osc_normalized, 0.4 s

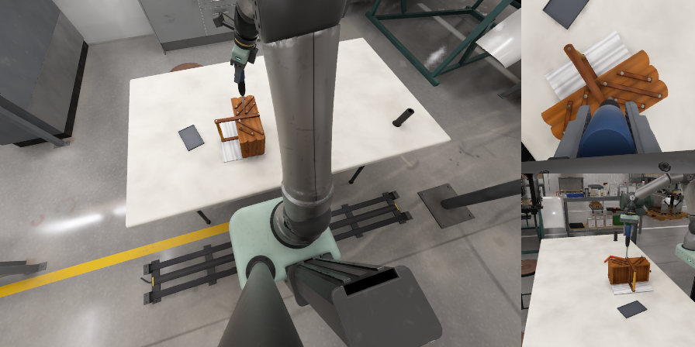R 583 47 355, 14 23 -96, 86 -52 1, 34. Base. Camera -11 134 799, 39 -11 -91, -28 -96 0

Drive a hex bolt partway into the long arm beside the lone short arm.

[-0.160, 0.101, -0.018, 0.002, 0.004, -0.050, 0.56, 0.000, 0.000, 0.000]
